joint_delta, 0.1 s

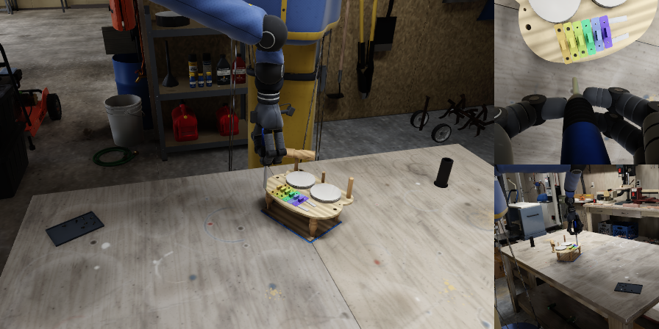R joints 87 9 -110 102 -70 -12 143, 646 112 222, 8 0 -100, 77 63 6, 14, tips 0 -20 158, 15 16 160, -15 16 160. Torso joints 932. Base. Camera 1639 345 793, -83 -24 -50, -28 96 0

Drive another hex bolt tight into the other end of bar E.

R489545493502510488499487t500516492i500485492m500486492 T511 B500500500
